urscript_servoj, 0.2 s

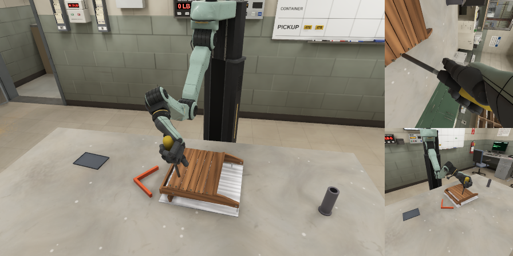R joints -20 39 91 32 -78 -101, 759 350 245, 80 19 -56, -29 95 -10, 0, tips 79 115 95, 28 52 100, 7 47 94, -15 42 84. Torso joints 548. Base. Camera 1147 823 768, -64 -56 -53, -65 76 -1
servoj([-0.3469, 0.6848, 1.5845, 0.5611, -1.3659, -1.7585])
rq_move(255)
set_thumb([0.079, 0.115, 0.095])
set_index([0.028, 0.052, 0.100])
set_middle([0.007, 0.047, 0.094])
set_ring([-0.015, 0.042, 0.084])
set_torso([0.548])
set_base([0.000, 0.000, 0.0000])

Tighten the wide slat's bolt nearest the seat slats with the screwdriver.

servoj([-0.3466, 0.6874, 1.5842, 0.5613, -1.3717, -1.7543])
set_thumb([0.079, 0.114, 0.095])
set_index([0.028, 0.051, 0.096])
set_middle([0.006, 0.048, 0.088])
set_ring([-0.016, 0.044, 0.080])
set_base([0.000, 0.000, 0.0003])
